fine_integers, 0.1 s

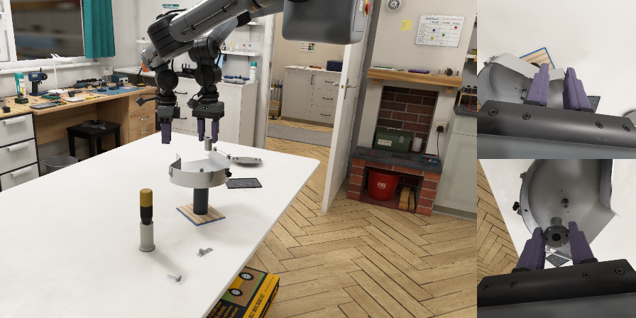R 339 19 283, -2 -4 -100, 99 10 -2, 36. L 501 23 252, 0 0 -100, 45 -89 0, 24. Base. Camera -234 1131 652, 36 -87 -33, -91 -40 6
33875,1920,28268,21021,23201,-646,3615,50083,2284,25180,30550,7301,49,2444,0,0,0

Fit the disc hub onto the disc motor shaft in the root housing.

35123,1263,28771,20047,24168,-264,2800,50092,2307,25183,30559,7304,47,2444,-1,1,0
